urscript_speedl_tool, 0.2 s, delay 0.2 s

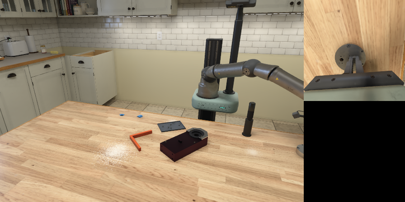R 730 569 786, 0 100 1, 44 0 90, 7. Base. Camera 608, -1 38 92, 100 2 0

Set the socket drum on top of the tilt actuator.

speedl(in_tool([0.136, -0.034, -0.074, -0.01, 0.00, 0.14]), a=5)
rq_move(254)
set_base([0.000, 0.000, 0.00])
